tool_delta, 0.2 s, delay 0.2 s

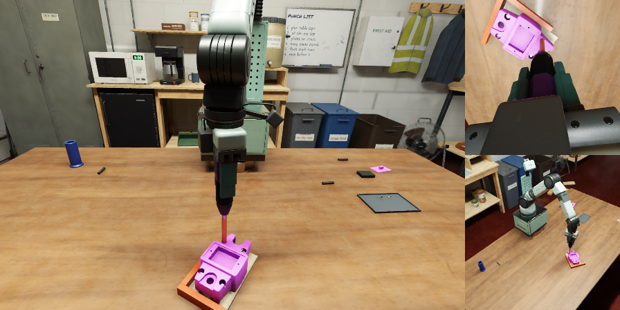R -9 235 383, 1 100 1, -29 0 96, 32. Camera 1187, 1 41 91, 100 -3 0

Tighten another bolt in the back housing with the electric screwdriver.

R500500503501500500468
